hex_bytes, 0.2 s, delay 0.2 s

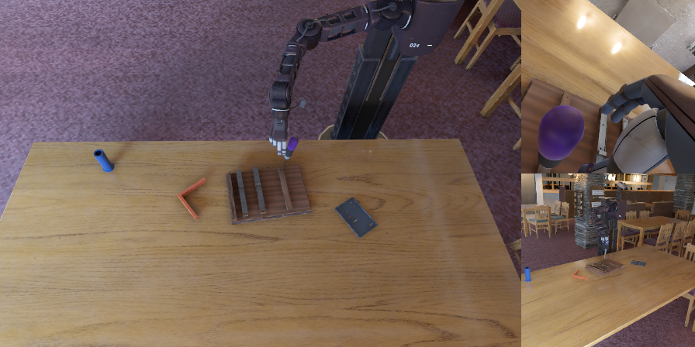R 99 966 718, 9 100 -2, -14 -1 -99, 55, tips 13 5 105, 20 74 106, 5 73 106, -8 34 55, -18 33 50. Base. Camera 1180, 1 85 52, 100 -2 0

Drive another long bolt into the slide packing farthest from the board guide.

8717BC7E07B97727F84EC800800800800800800800800800800800800800800800800800800
